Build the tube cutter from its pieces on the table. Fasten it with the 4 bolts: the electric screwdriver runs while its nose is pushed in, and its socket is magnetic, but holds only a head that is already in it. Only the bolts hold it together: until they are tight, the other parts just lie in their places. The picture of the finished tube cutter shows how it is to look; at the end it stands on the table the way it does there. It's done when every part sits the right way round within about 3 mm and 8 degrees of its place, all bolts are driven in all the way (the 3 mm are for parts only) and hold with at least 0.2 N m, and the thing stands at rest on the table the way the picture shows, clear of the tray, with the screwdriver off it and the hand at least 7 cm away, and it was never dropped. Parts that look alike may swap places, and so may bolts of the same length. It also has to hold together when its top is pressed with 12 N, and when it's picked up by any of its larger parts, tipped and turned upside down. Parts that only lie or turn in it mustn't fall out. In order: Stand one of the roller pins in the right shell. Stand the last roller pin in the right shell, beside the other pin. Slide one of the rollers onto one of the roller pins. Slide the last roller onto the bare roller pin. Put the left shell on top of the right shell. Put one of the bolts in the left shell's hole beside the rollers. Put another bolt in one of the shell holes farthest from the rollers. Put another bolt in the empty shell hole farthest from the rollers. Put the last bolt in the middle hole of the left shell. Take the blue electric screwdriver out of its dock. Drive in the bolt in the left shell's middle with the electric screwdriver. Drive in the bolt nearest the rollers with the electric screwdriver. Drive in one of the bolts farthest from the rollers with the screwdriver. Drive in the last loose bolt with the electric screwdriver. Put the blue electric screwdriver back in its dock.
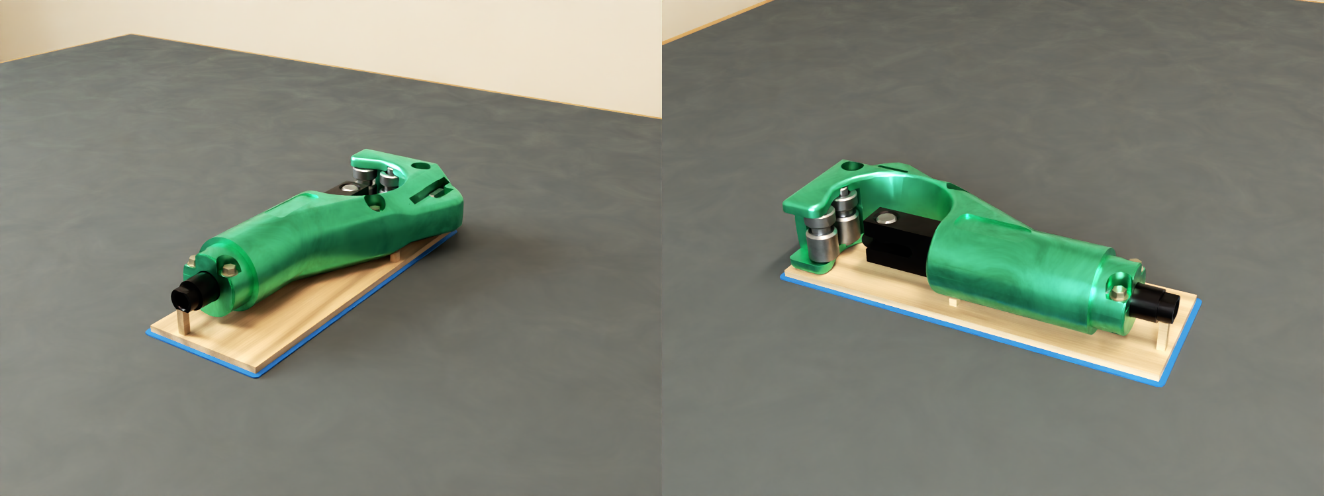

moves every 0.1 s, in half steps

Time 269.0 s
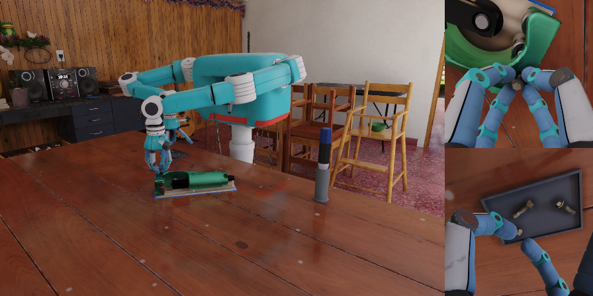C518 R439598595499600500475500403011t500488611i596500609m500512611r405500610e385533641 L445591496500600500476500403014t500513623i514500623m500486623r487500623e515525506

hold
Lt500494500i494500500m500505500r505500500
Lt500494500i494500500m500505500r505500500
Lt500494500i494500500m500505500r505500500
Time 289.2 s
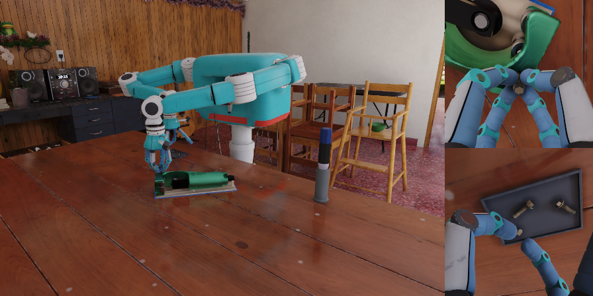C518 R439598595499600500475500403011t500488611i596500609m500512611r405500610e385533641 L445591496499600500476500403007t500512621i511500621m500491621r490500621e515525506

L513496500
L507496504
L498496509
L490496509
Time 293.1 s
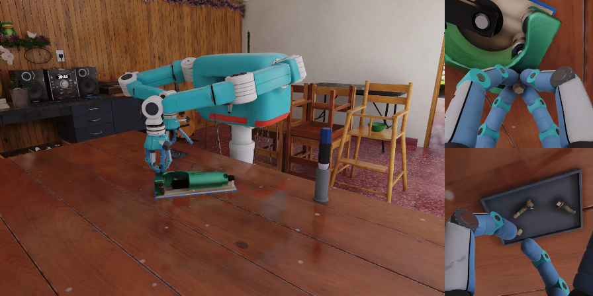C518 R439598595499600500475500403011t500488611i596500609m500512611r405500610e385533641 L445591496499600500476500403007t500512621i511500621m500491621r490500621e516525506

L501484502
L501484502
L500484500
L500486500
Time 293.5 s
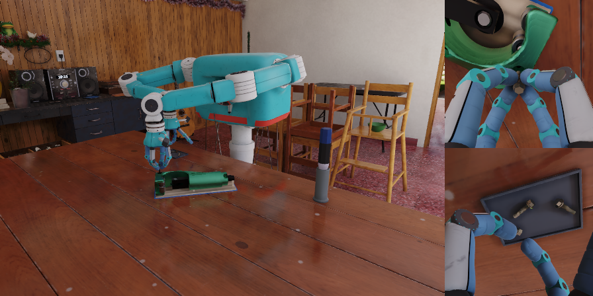C518 R439598595499600500475500403011t500488611i596500609m500512611r405500610e385533641 L445588496499600500476500403007t500512621i511500621m500491621r490500621e516523505

hold
L502496501
hold
hold
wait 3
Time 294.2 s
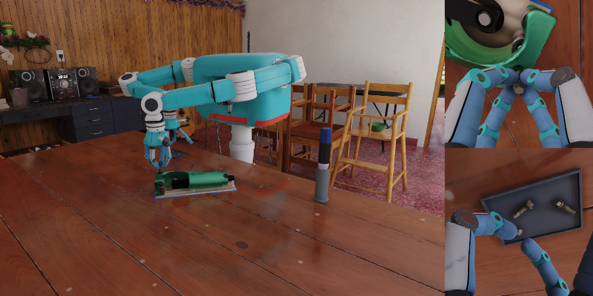C518 R439598595499600500475500403011t500488611i596500609m500512611r405500610e385533641 L445588496499600500476500403007t500512621i511500621m500491621r490500621e516523505

hold
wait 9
L501502502499500498500
L501508502
L501510502
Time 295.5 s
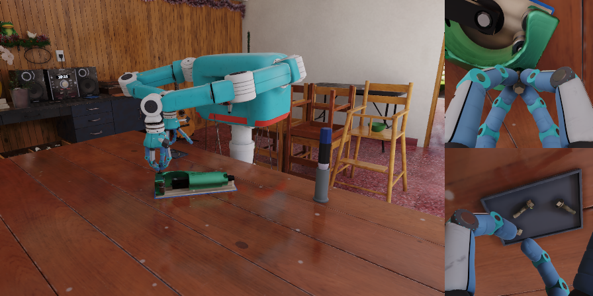C518 R439598595499600500475500403011t500488611i596500609m500512611r405500610e385533641 L445590496500600500476500403007t500512621i511500621m500491621r490500621e515524506

L501510504
L501508504
L501504502
L501502502
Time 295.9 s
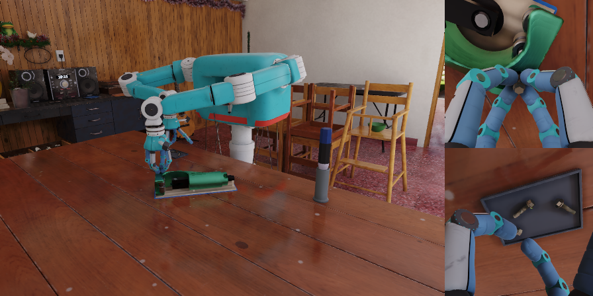C518 R439598595499600500475500403011t500488611i596500609m500512611r405500610e385533641 L445592496500600500476500403007t500512621i511500621m500491621r490500621e515525506

L502502499
hold
hold
hold
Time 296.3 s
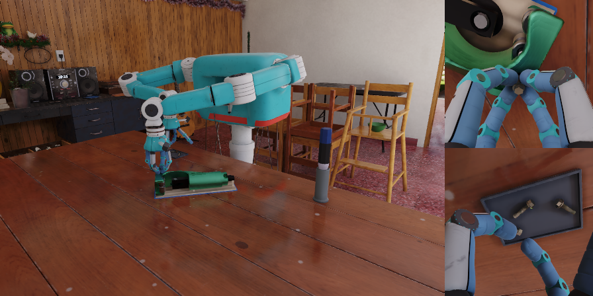C518 R439598595499600500475500403011t500488611i596500609m500512611r405500610e385533641 L445592496500600500476500403006t500511621i510500621m500491621r490500621e515525507

hold
hold
hold
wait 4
L501496502
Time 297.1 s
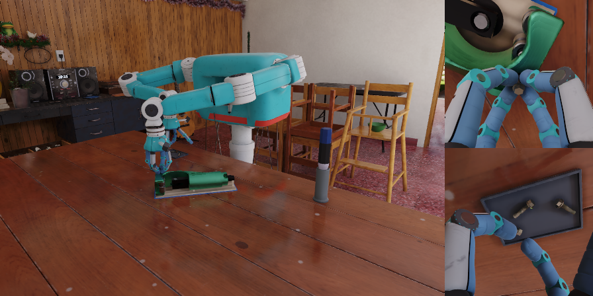C518 R439598595499600500475500403011t500488611i596500609m500512611r405500610e385533641 L445592496500600500476500403006t500511621i510500621m500491621r490500621e515525506

L499494502
hold
L501498502
L501500502
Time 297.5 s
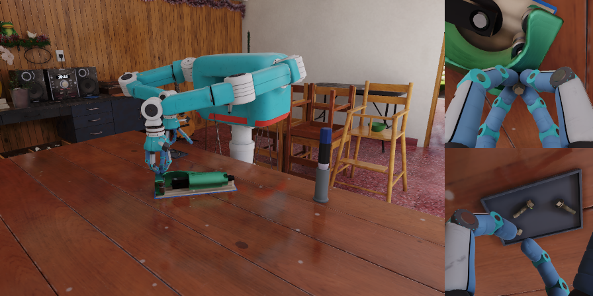C518 R439598595499600500475500403011t500488611i596500609m500512611r405500610e385533641 L444592496500600500476500403006t500511621i510500621m500491621r490500621e515525507

hold
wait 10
L501498502
L502494501501500502500
L502492499
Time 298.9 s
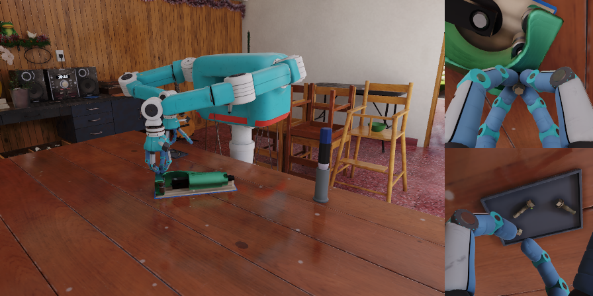C518 R439598595499600500475500403011t500488611i596500609m500512611r405500610e385533641 L445592496500600500476500403007t500511621i510500621m500491621r490500621e515525506

L501490498t500503502i504500502m500495502r496500502
L502490501i503500502
L501498502
hold
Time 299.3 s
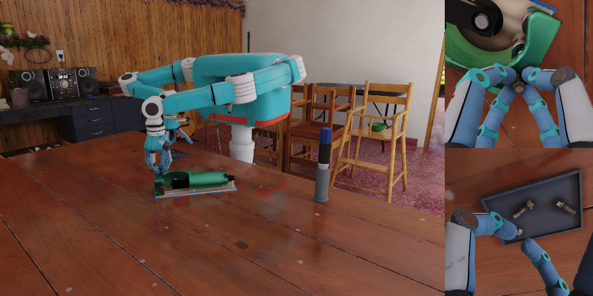C518 R439598595499600500475500403011t500488611i596500609m500512611r405500610e385533641 L445591496499600500476500403013t500514623i513500623m500487623r487500622e515525506

hold
hold
Li501500500
hold
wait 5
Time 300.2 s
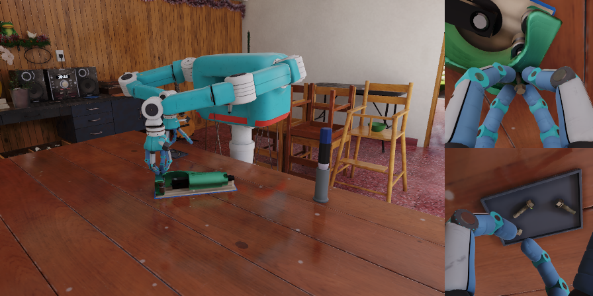C518 R439598595499600500475500403011t500488611i596500609m500512611r405500610e385533641 L445592496499600500476500403014t500514623i514500623m500486623r487500623e515525506

hold
hold
hold
hold
hold
Lt500500501
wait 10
Lt500501499
hold
hold
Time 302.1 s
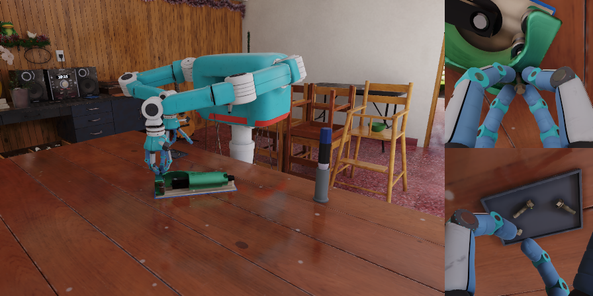C518 R439598595499600500475500403011t500488611i596500609m500512611r405500610e385533641 L445592496499600500476500403014t500514623i514500623m500486623r487500623e515525506

hold
hold
hold
Lt500499500
Li500500501
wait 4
